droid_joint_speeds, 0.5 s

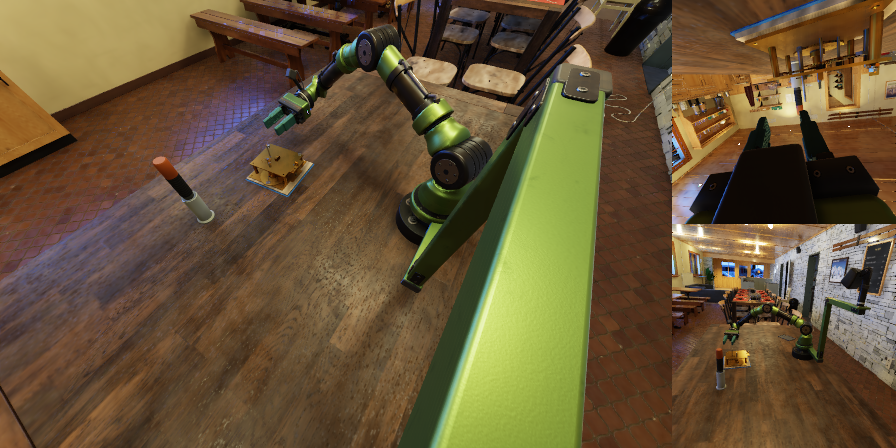R joints 22 63 0 67 36 113 10, 537 7 114, 15 97 -20, -99 15 -1, 44. Camera 19 441 534, 30 -46 -83, -84 -55 0

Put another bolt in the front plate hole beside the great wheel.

[0.19, -0.03, -0.02, -0.04, -0.27, 0.12, -0.16, 0.53]
